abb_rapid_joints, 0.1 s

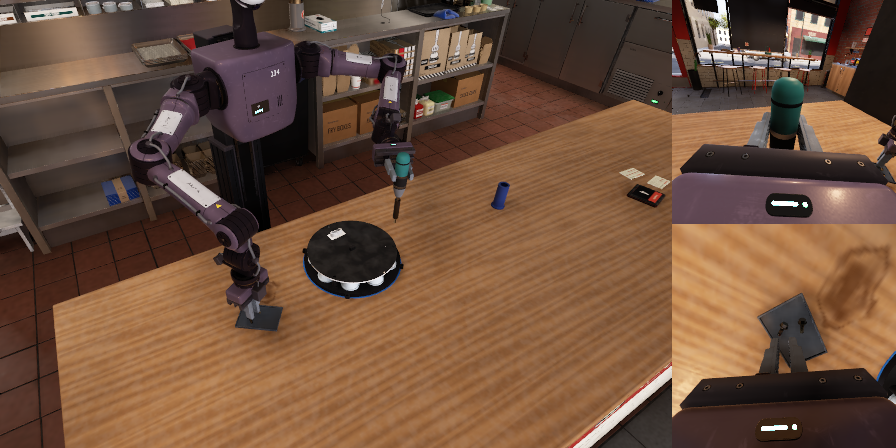R joints 80 52 -95 65 -75 0 87, 546 -408 47, 0 -1 -100, -28 96 -1, 13. L joints 80 51 -96 106 9 -19 -98, 655 38 317, 80 -59 -9, -59 -81 1, 36. Torso joints 698. Base. Camera 1197 -748 928, -55 54 -64, 70 71 0
T_ROB_R: MoveAbsJ [80.4,52.3,-95.4,65.3,-75.3,-0.4,87.0], vmax, fine, tool0;
T_ROB_R: g_MoveTo 13.2;
T_ROB_L: MoveAbsJ [79.8,51.1,-95.6,106.5,9.2,-19.1,-98.2], vmax, fine, tool0;
T_ROB_L: g_MoveTo 35.6;
Set_torso [698.5];
Set_base [0.0,0.0,0.0];

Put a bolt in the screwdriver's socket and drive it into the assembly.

T_ROB_R: MoveAbsJ [79.1,52.5,-93.7,64.9,-75.7,-1.1,95.1], vmax, fine, tool0;
T_ROB_L: MoveAbsJ [79.8,51.1,-95.6,106.6,9.2,-19.1,-98.3], vmax, fine, tool0;
T_ROB_L: g_MoveTo 1.0;
